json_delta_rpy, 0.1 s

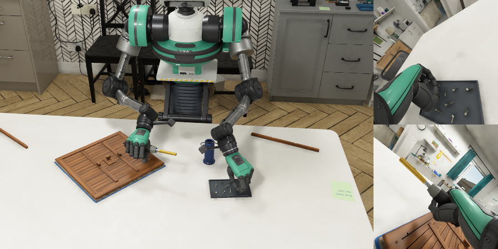R 609 -128 53, 51 -8 -86, 85 -9 52, 0, tips 36 65 102, 20 36 70, 6 35 71, -9 29 68, -21 28 68. L 681 244 12, 8 7 -99, -77 -63 -11, 0, tips 18 -39 105, 20 -51 107, 7 -45 65, -10 -43 57, -22 -42 52. Base. Camera 1854 163 1027, -84 -8 -53, -9 100 0

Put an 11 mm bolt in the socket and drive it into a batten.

{"left": {"position": {"x": -0.1, "y": 0.2, "z": 1.3}}}
